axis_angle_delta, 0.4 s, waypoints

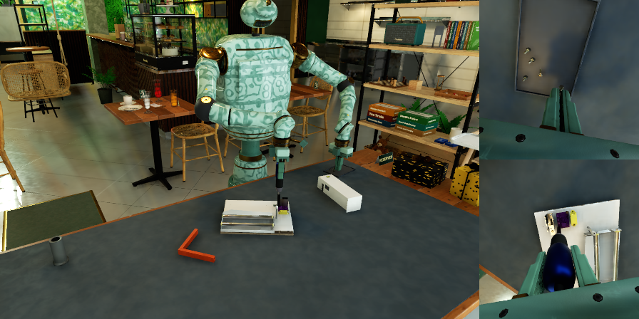R 468 -160 937, 0 0 -100, 88 -48 0, 35. L 339 310 801, 0 -3 -100, 99 13 0, 2. Base. Camera 1427 -906 1505, -79 47 -39, 51 86 0

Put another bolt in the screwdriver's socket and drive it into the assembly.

right position: 0.0 0.0 0.7; rotation: 0.42 -0.84 0.35 0.6; gripper: 2.4
left position: -0.1 0.0 0.1; rotation: -0.36 0.62 0.70 0.1; gripper: 0.5
base: 0.0 0.0 0.0
